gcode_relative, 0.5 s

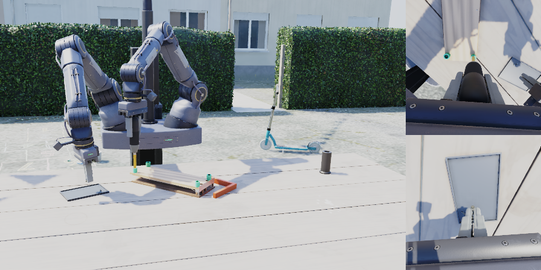R 510 -289 55, -6 10 -99, -94 -35 2, 2. L 426 -121 194, 0 1 -100, 68 -73 0, 36. Base. Camera 1891 -265 538, -94 26 -23, 27 96 2

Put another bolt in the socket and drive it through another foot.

T1 G91 G1 X20.6 Y40.9 Z19.4 A2.6 B12.4 C-29.8 S0.0
T2 G91 G1 X0.0 Y0.0 Z0.0 A0.0 B0.0 C0.0 S19.6
